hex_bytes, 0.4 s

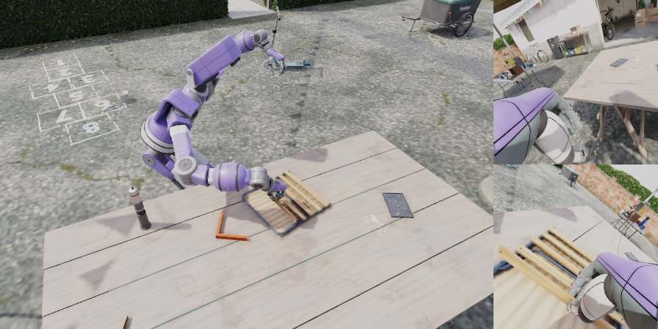R 114 1002 954, 1 100 0, 81 -1 59, 0, tips 16 42 123, 24 57 125, 7 57 125, -10 43 56. L 164 751 1710, 1 97 -24, -94 9 33, 24, tips 15 -27 124, 24 -66 125, 7 -67 125, -10 -40 66. Base. Camera 1063, -1 64 76, 100 1 0

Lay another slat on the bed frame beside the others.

7EE7E886C7608067D1FFF80E8047FD800800800800800800800800800800800800800800800C08800800800800800800800800800800800800800800800
